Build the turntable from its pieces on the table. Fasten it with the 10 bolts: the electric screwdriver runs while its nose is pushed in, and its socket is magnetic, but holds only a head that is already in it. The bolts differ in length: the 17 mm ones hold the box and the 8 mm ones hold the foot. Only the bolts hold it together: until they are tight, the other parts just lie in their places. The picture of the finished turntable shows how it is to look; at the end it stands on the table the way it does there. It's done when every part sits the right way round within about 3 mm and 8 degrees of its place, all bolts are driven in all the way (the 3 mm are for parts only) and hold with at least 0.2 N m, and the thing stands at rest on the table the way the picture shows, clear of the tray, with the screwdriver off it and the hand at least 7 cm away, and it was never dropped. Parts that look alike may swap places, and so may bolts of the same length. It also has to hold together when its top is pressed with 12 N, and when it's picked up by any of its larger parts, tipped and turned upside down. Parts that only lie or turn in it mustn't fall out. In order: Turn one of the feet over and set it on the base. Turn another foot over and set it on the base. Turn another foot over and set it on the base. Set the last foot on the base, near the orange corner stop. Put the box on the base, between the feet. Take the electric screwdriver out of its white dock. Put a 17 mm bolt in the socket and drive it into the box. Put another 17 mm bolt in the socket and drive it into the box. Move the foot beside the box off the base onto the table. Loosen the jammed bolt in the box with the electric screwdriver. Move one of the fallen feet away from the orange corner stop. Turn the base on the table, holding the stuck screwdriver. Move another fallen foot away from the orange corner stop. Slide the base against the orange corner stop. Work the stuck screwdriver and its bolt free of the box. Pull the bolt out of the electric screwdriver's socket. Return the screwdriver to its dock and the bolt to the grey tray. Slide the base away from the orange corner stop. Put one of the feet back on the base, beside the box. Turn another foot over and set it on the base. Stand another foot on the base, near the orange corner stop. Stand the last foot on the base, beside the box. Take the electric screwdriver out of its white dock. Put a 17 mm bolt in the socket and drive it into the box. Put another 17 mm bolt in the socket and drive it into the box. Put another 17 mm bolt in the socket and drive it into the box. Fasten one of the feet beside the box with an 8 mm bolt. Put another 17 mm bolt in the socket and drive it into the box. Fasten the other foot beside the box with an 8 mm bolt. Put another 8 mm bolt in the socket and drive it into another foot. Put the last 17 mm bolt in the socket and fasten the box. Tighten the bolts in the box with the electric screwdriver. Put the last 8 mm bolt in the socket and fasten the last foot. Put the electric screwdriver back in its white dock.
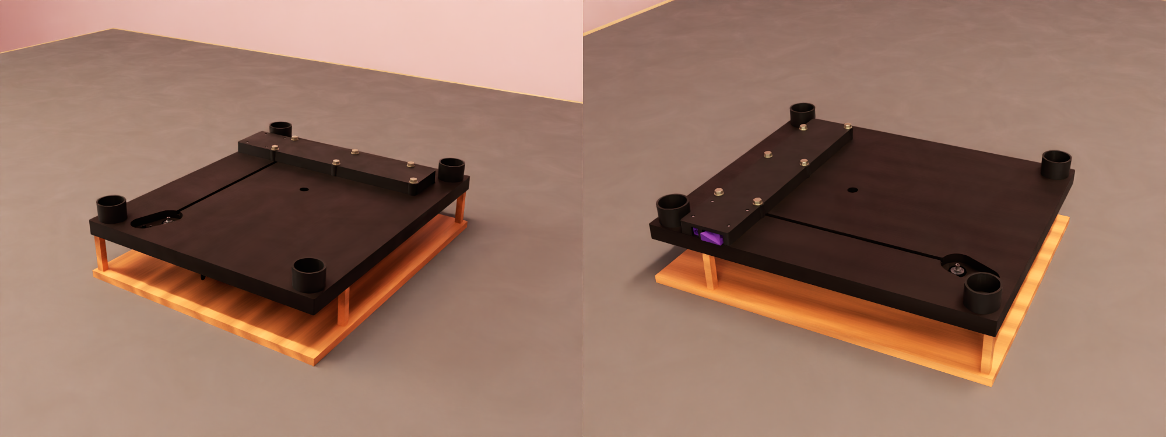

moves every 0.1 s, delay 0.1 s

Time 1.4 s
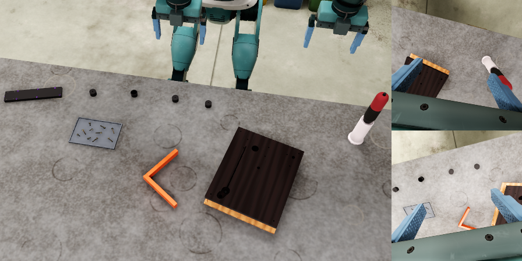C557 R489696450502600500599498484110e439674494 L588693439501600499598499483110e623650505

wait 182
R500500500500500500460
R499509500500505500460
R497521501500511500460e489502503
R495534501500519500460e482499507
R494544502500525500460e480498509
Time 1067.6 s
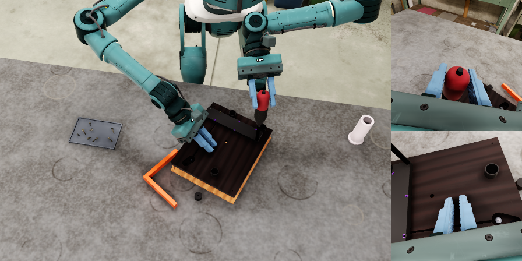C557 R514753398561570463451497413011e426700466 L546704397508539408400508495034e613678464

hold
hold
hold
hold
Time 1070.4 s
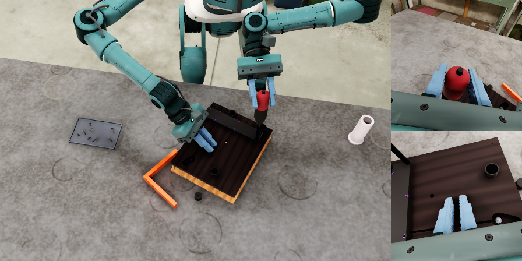C557 R514753398561570463451497413011e426700466 L546704398508539408400508495034e613678464

hold
hold
hold
hold
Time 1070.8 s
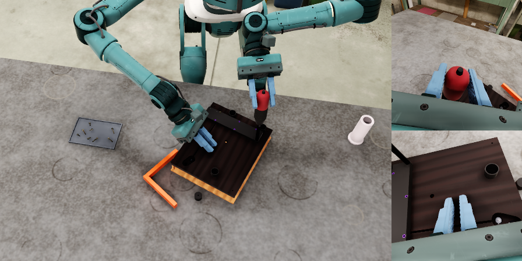C557 R514753398561570463451497413011e426700466 L546704398508539408400508495034e613678464

hold
hold
hold
hold
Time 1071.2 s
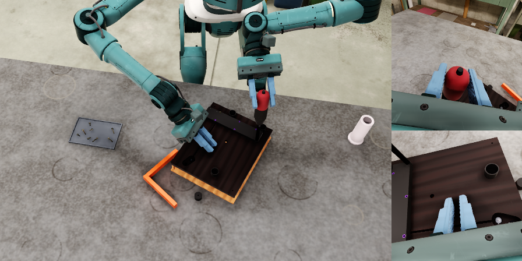C557 R514753398561570463451497413011e426700466 L546704398508539408400508495034e613678464

hold
hold
hold
hold
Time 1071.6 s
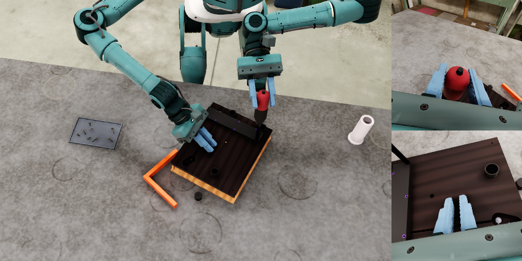C557 R514753398561570463451497413011e426700466 L546704398508539408400508495034e613678464

hold
hold
hold
hold
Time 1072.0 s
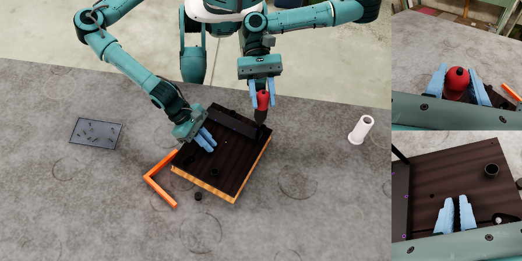C557 R514753398561570463451497413011e426700466 L546704398508539408400508495034e613678464

hold
hold
hold
hold
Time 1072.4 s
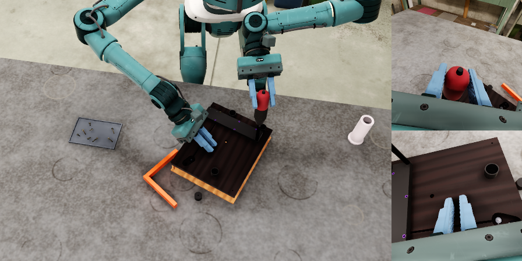C557 R514753398561570463451497413011e426700466 L546704398508539408400508495034e613678464

hold
hold
hold
hold
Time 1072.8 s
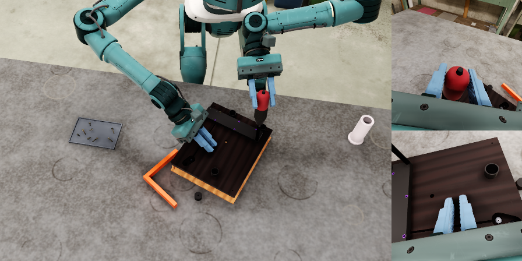C557 R514753398561570463451497413011e426700466 L546704398508539408400508495034e613678464

hold
hold
hold
hold
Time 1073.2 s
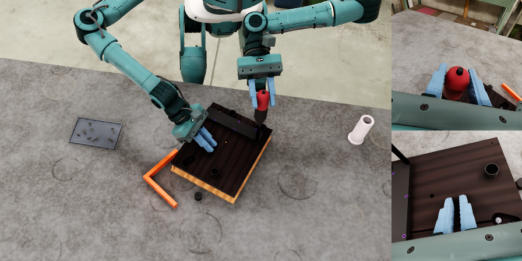C557 R514753398561570463451497413011e426700466 L546704398508539408400508495034e613678464

hold
hold
hold
hold
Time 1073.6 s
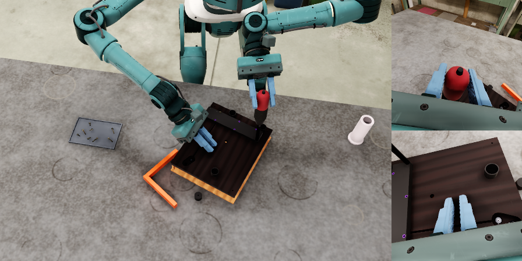C557 R514753398561570463451497413011e426700466 L546704398508539408400508495034e613678464

hold
hold
hold
hold
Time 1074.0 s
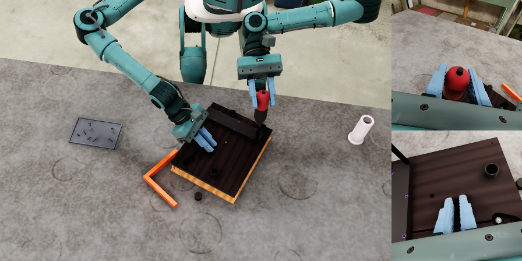C557 R514753398561570463451497413011e426700466 L546704398508539408400508495034e613678464

hold
hold
hold
hold
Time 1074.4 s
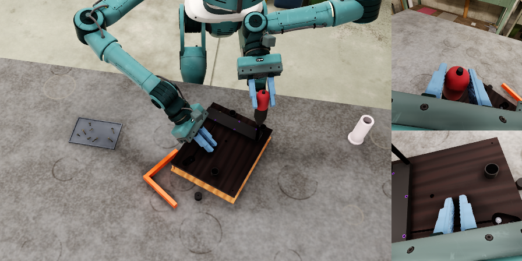C557 R514753398561570463451497413011e426700466 L546704398508539408400508495034e613678464

hold
hold
hold
hold
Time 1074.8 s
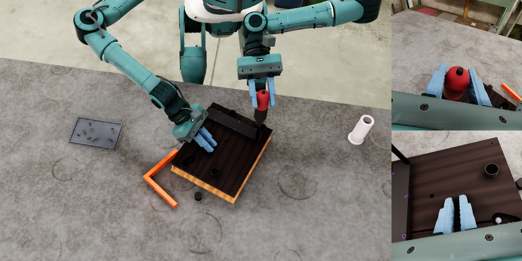C557 R514753398561570463451497413011e426700466 L546704398508539408400508495034e613678464

hold
hold
hold
hold
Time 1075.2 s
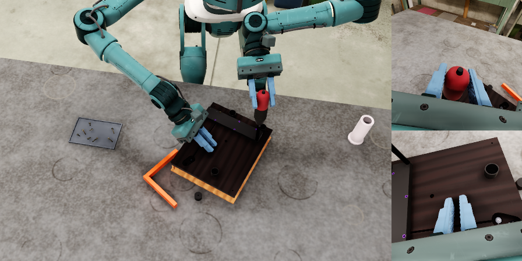C557 R514753398561570463451497413011e426700466 L546704398508539408400508495034e613678464

hold
hold
hold
hold
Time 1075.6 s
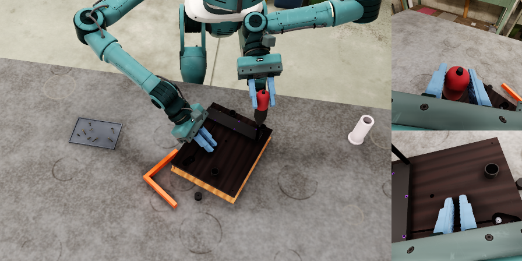C557 R514753398561570463451497413011e426700466 L546704398508539408400508495034e613678464

hold
hold
hold
hold
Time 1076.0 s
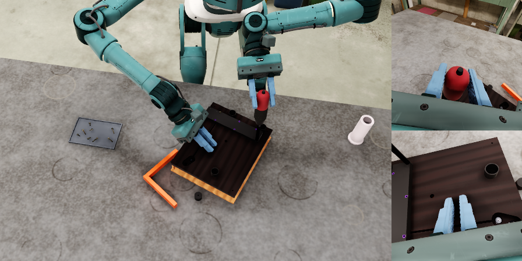C557 R514753398561570463451497413011e426700466 L546704398508539408400508495034e613678464

hold
hold
hold
hold
